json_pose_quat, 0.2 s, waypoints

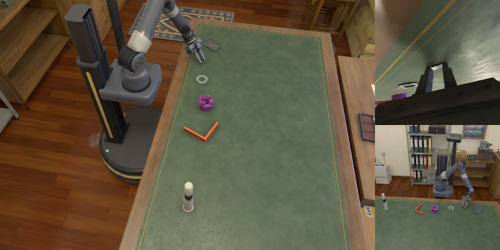R 385 300 16, 56 -32 -77, 50 87 0, 22. Base. Camera 552 -1080 1205, -11 58 -80, 98 19 0
{"arm": {"position": [0.385, 0.300, 0.016], "rotation": [0.330, 0.242, 0.908, -0.088], "gripper": 0.022}, "base": [0.000, 0.000, 0.000]}

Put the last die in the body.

{"arm": {"position": [0.386, 0.298, 0.024], "gripper": 0.000}}
